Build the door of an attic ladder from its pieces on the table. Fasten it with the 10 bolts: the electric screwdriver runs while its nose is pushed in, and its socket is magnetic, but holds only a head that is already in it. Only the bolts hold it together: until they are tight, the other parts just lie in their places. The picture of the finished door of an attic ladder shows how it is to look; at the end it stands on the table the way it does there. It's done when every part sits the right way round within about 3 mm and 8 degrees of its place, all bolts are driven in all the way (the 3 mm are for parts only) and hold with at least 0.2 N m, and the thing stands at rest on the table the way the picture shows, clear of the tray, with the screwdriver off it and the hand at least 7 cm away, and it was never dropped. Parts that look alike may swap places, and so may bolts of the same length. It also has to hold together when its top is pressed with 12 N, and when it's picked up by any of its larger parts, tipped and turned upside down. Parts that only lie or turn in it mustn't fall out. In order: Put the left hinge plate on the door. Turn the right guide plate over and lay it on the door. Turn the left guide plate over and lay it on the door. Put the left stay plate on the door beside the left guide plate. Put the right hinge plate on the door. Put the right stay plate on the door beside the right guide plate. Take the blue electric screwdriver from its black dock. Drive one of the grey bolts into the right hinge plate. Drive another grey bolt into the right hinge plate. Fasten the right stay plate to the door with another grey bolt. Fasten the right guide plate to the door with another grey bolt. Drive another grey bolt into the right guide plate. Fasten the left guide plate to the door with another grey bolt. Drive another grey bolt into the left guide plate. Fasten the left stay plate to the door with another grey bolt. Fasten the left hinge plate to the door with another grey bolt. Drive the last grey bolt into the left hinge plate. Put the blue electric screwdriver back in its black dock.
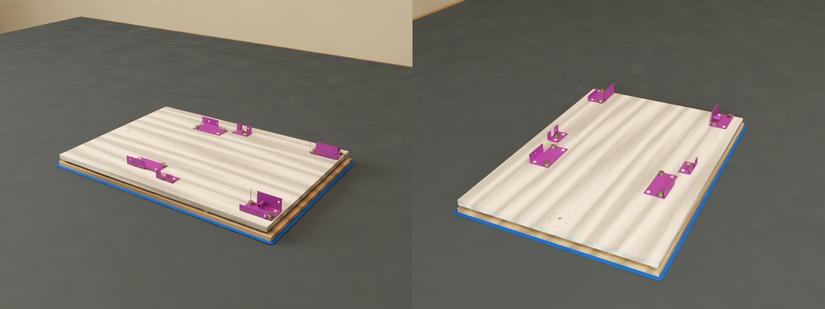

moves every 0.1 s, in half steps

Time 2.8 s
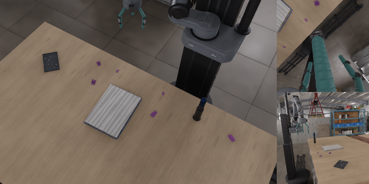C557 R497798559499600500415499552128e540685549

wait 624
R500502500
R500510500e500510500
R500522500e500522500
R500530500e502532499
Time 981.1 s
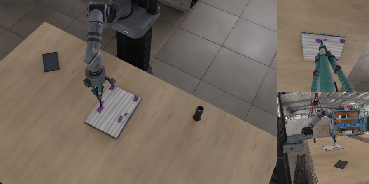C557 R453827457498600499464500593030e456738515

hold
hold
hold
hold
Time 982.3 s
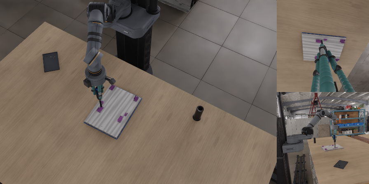C557 R453827457498600499464500593030e456738515

hold
hold
hold
hold
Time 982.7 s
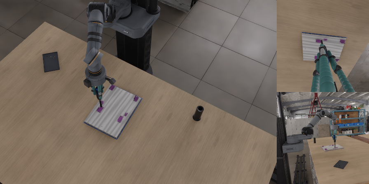C557 R453827457498600499463500593030e456738515

hold
hold
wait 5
R499500498
R499490498
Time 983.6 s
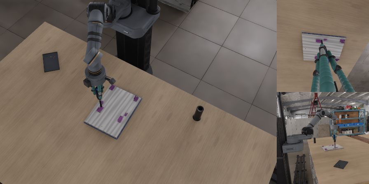C557 R453827457499600500464500593030e456738515

R500474500
R500456500
R501454502
R501466502
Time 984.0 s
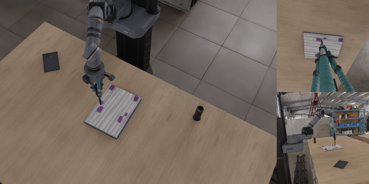C557 R453819457499600499464500593030e456736516

R502484499
hold
hold
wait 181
R498498504
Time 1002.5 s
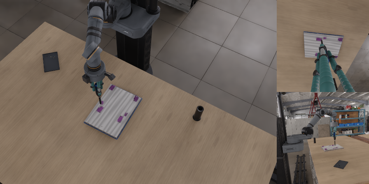C557 R453818457499600499464500593030e457736516

R491498512
R481496522500502500500
R466494538500508500500
R455492553499516498500e463474548
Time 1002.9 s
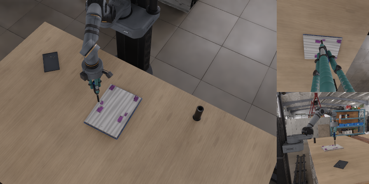C557 R449818462498600499466500594030e454733520

R445488566500522497500
R435486573502526499500
R433486575502528499500
R436486575502528499500
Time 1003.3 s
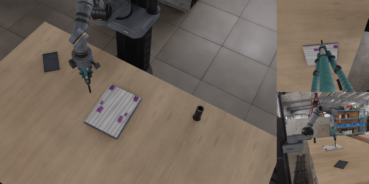C557 R435815477499600499485501599030e445726534

R435486576503530500500
R435486576503530500500
R436486575502530499500
R436488575502530499500
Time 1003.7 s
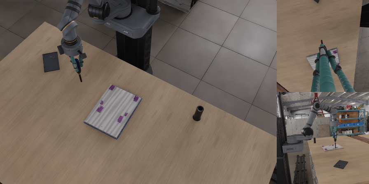C557 R423813491499600499504501600030e439721548

R433492575502528499500
R435498573503528500500
R437506572503528500500
R438512571503526500500
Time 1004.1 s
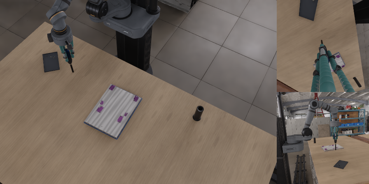C557 R407812510500600500529500596030e434719559

R438516574501526502500
R436518575501528502500
R438516574500528500500
R437516572500526500500
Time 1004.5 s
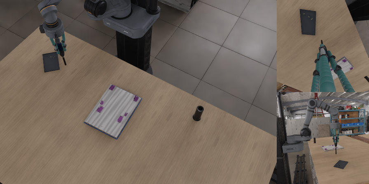C557 R393816526500600500548500588030e428719567

R438516574501526502500
R438516574501526502500
R438516571501526502500e464504532
R442518566501524502500
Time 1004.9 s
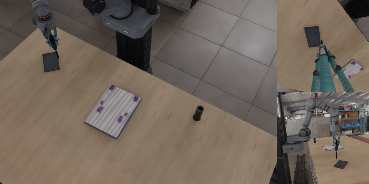C557 R379820542500600501565500576030e421719574

R453520555501518502500
R467518540501514502500
R481514522501508502500
R493510510500504500500
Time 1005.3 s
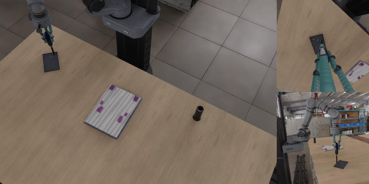C557 R371825551500600501573500569030e415721577

hold
R500500500
hold
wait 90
R502500499
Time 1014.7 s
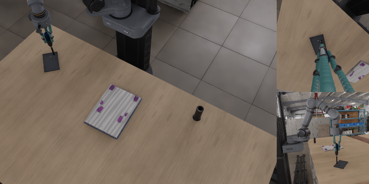C557 R371826552500600501573500568030e415721577

R501504494501502502500
R500508493
R501510492500502500500
R501508494
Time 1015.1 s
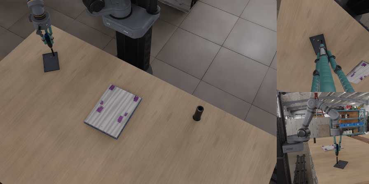C557 R371827550499600501574500567030e414721575

R500508497
R500506497
R500504497498498501500
R503502490498486501500
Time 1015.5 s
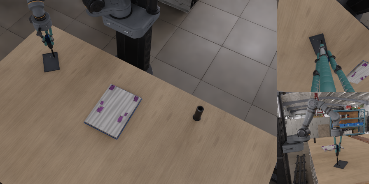C557 R371829550499600501574500567030e414722574

R506502481500472500500
R507502472500460500500
R508502467500454500500
R509502466500452500500
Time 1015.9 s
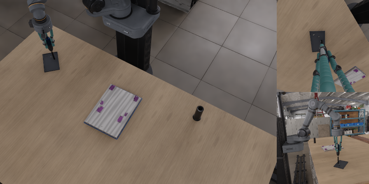C557 R372829544498600501553500585030e414722572

R509502466499452498500
R508502464499452498500
R508502464497454500500
R508502464497452500500
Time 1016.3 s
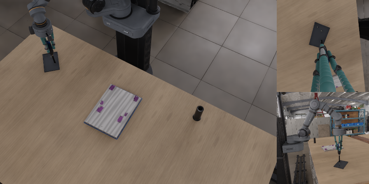C557 R374829538498600501523500597030e414723568

R508502467499452498500
R508502467500454500500
R509502468500456500500
R506500475497464500500
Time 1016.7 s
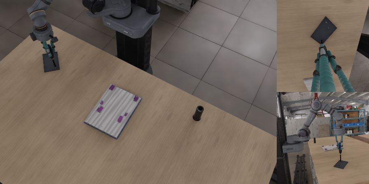C557 R376829529498600500484499599030e414725564

R504498485497478500500
R498492494499490498500
R494488499
R492488503
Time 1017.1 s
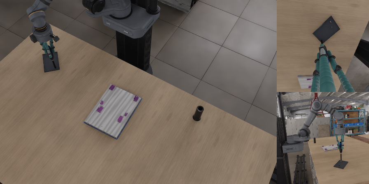C557 R376828527499600499473500596030e414725564

R494490505
R495492504
hold
hold
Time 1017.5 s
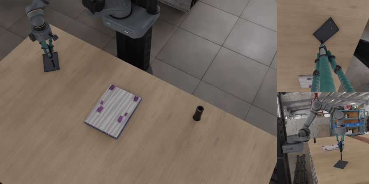C557 R375826528499600499473501596030e414725565

hold
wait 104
R498498504497500500500
R496500511492498496500
R490500523483496490500
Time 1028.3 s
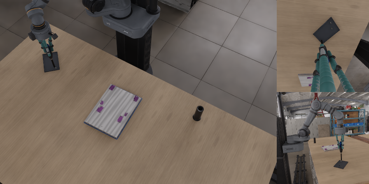C557 R374827529501600495472505596031e413725566

R482502536474492485500
R475506546466490481500
R474512552460492480500
R475516554456492481500
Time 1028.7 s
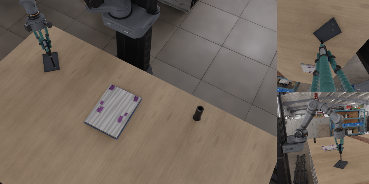C557 R369829539516594470469534589031e403726581

R479522553454492482500
R481528552454494485500
R484534549454496489500
R487536547452498493500
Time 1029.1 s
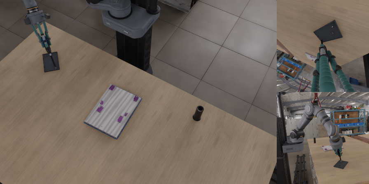C557 R366835549526579444469561573031e388736599

R491538544452500493500
R495540541454502495500
R499542536456502498500
R503540530460504500500
